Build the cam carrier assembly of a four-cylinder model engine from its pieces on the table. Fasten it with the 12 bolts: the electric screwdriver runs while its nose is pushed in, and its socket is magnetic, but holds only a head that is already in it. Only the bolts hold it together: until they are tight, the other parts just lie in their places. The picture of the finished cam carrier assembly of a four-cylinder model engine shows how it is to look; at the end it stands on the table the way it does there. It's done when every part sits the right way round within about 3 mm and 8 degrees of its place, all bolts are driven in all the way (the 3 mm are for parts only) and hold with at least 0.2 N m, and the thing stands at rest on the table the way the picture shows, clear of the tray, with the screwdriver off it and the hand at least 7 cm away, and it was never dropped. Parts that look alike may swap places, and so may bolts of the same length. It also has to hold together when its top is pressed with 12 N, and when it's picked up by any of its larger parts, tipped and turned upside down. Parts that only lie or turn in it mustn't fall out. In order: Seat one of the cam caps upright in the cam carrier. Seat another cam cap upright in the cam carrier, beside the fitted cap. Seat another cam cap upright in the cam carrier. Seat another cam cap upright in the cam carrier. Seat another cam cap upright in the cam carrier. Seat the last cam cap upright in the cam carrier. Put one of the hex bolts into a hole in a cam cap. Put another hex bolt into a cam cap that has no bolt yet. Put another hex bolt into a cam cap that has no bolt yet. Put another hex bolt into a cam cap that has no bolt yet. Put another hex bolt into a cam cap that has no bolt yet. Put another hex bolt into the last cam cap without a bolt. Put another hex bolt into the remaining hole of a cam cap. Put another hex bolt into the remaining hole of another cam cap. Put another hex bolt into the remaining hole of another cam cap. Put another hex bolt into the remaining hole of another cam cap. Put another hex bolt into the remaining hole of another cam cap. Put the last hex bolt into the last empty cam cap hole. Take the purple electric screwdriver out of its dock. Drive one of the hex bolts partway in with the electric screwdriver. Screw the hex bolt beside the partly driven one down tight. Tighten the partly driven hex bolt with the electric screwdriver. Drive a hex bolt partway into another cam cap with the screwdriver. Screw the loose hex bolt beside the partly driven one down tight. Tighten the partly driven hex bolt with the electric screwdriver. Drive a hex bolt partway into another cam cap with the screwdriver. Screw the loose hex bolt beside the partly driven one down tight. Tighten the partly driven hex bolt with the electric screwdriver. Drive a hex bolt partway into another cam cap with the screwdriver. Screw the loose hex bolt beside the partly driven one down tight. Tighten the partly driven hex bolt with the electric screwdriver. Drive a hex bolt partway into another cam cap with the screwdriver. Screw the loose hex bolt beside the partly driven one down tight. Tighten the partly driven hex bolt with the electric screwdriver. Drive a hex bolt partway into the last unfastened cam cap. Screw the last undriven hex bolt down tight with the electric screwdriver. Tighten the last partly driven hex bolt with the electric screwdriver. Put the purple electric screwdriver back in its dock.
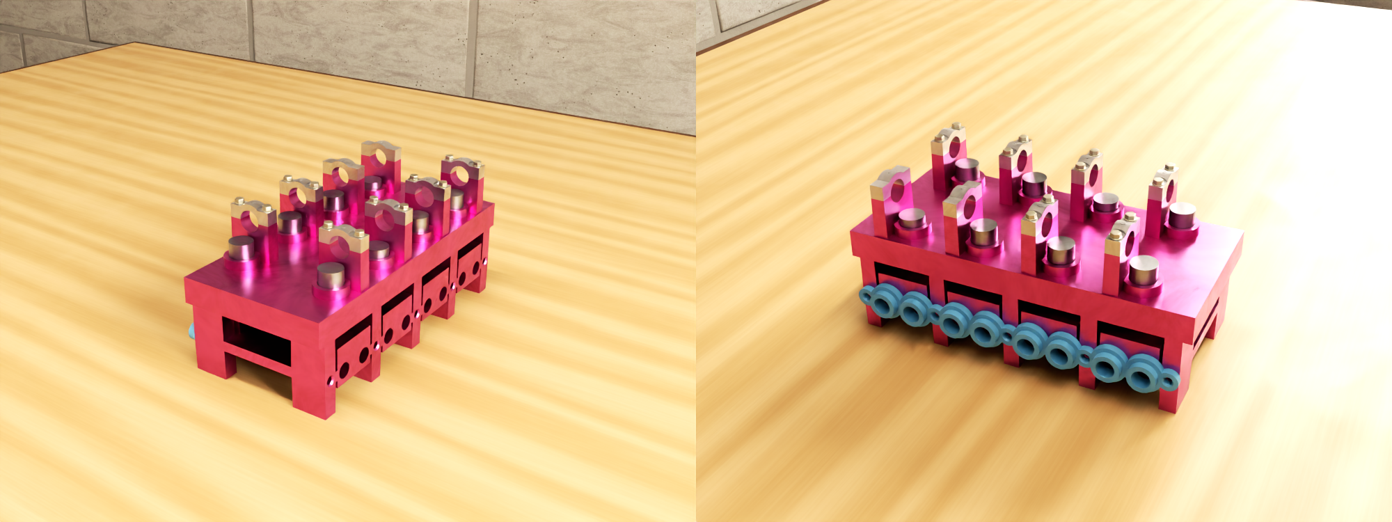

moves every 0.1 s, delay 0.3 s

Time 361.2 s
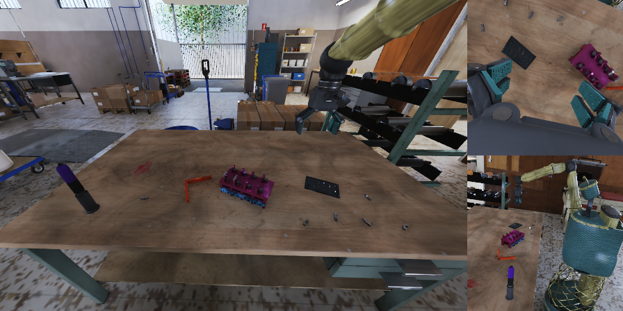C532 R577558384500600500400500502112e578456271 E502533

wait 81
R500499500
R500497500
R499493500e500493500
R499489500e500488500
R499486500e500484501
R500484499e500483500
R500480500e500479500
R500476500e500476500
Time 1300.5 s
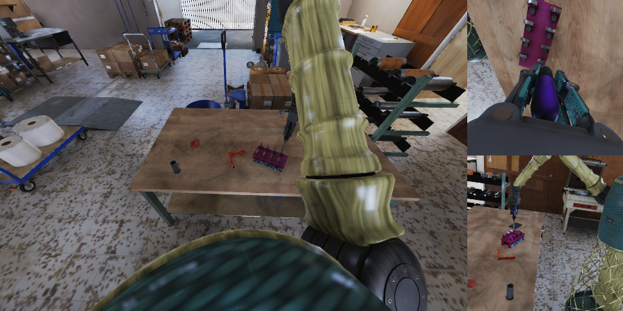C546 R587646439499600500547500588029e541502369 E473547

hold
hold
hold
hold
hold
hold
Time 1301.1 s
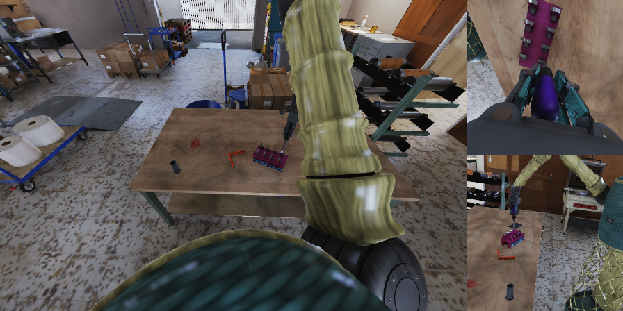C546 R587646439499600500547501588029e541502369 E473547

hold
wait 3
R500500500500499500500
R499500499500496500500
R499500499500494500500
R499500499500493500500
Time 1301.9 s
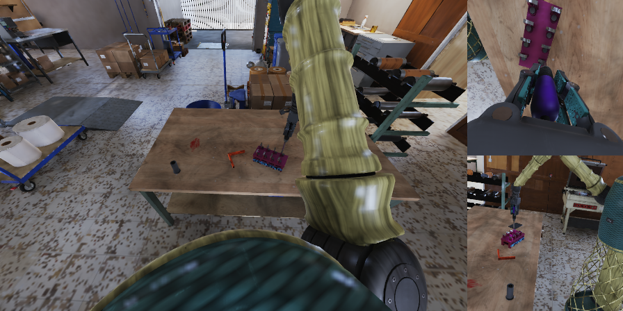C546 R587646439499600500547501588029e541502369 E473547

R499500499500493500500
R499501499500492500500
R499501499500492500500
R499501499500493500500
R500501499500493501500
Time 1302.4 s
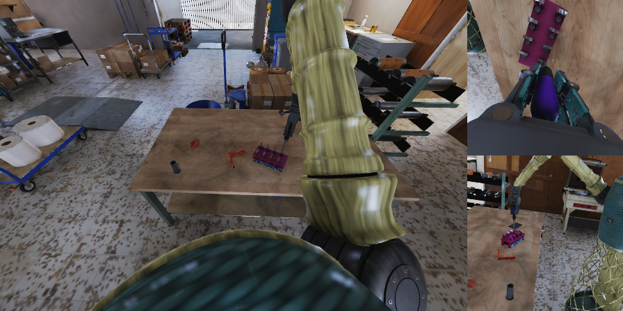C546 R587646439499600500535500594029e543501369 E473547

R500501499500493501500
R500501499500493501500
hold
hold
hold
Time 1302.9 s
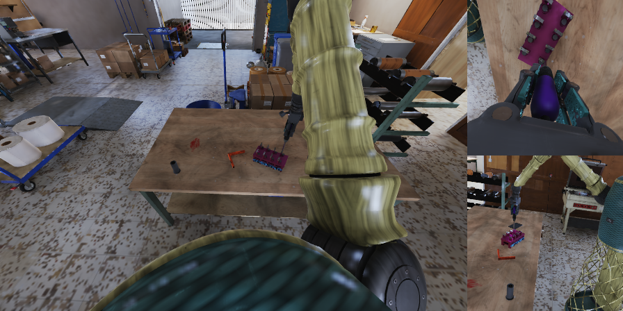C546 R587647439499600500522500597029e546500368 E473547

hold
hold
hold
hold
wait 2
R499499499
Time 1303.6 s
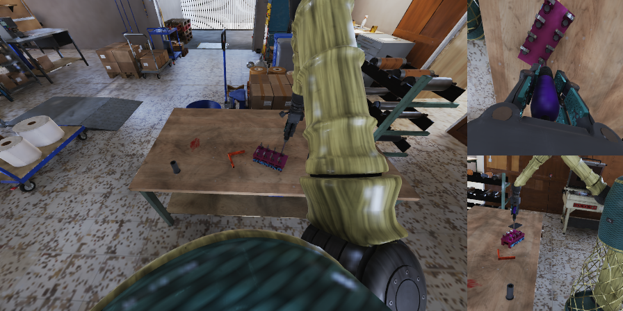C546 R587647439499600500521500598029e546500368 E473547

R500496499499501500500
R500494496499508500500
R501492493500515500500
R501493491501518500500
R501495492500516500500
R501497496500510500500
R500499499500504500500
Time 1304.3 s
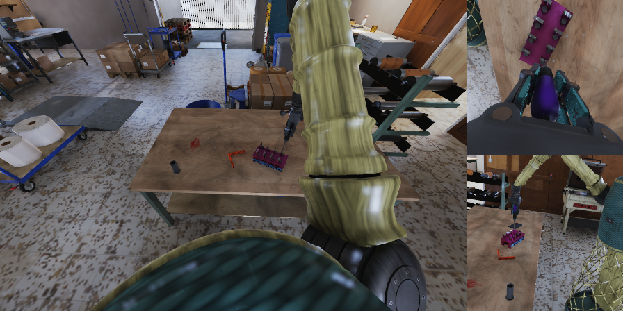C547 R587645437499600500535501594029e543499367 E473547

R500499499
hold
hold
hold
hold
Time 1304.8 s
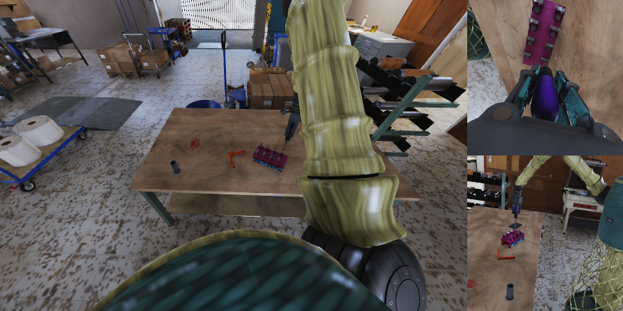C547 R587644435499600500547501588029e542499367 E473547

hold
hold
hold
hold
hold
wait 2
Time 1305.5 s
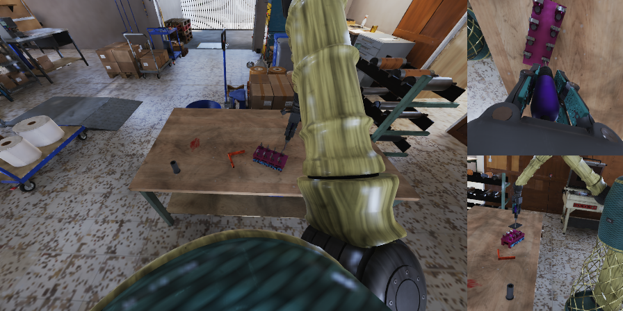C546 R588644435499600500547501588029e542499367 E473547

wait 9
R499499502
R497499505
R497500507
R497502506
R498502503
R499501500
hold
R499499499
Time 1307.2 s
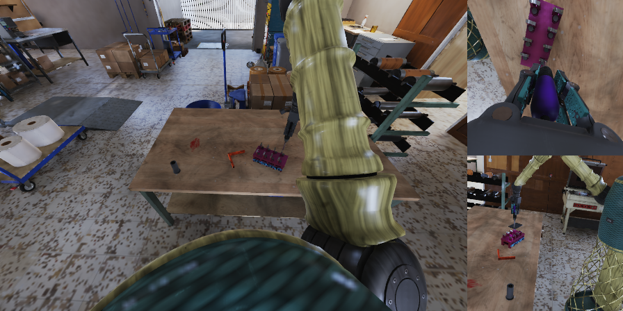C546 R587645438499600500547501588029e541501368 E473547

R499499499
R499500499
hold
hold
R499499499
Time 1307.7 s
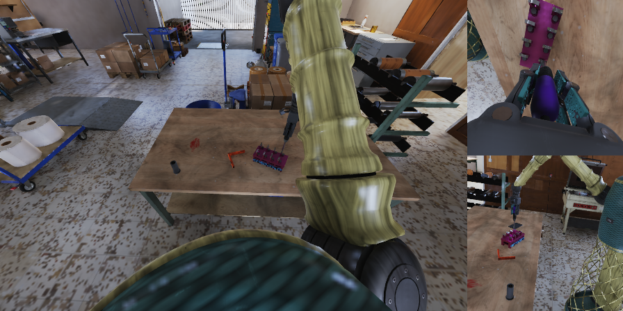C546 R587646438499600500547500588029e541501368 E473547

R499500499
hold
hold
R500501499
hold
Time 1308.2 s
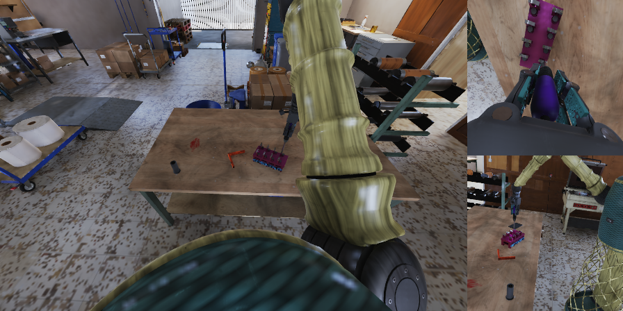C546 R586646438499600500547500588029e541501369 E473547

hold
hold
hold
hold
hold
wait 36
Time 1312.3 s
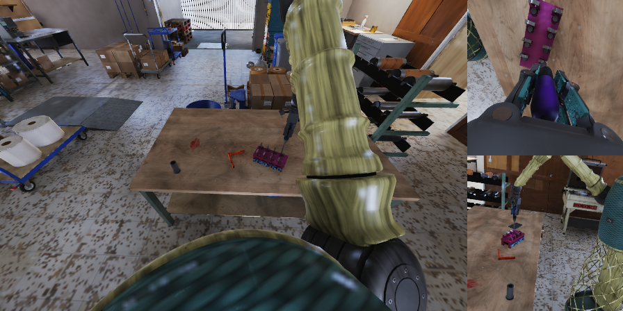C546 R586646438499600501547500588029e541501369 E473547

hold
hold
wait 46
R499499499
R500496498
R501493496
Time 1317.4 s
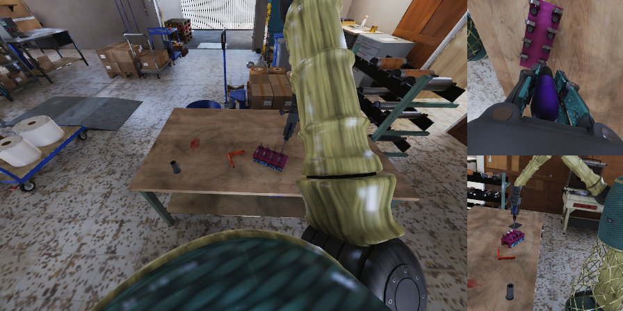C546 R586646438499600501547500588029e541501369 E473547

R502492493
R502494491
R502496494
hold
hold
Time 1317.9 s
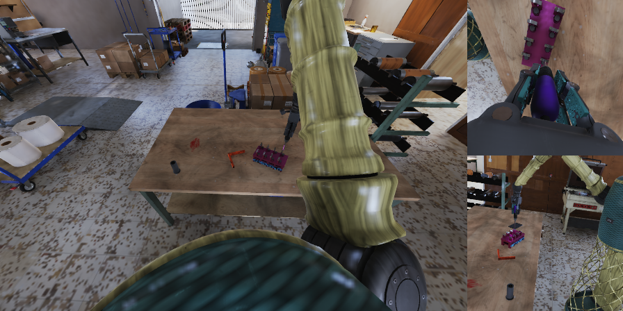C546 R587644436499600500547500588029e541499367 E473547

R500499499
hold
hold
hold
hold
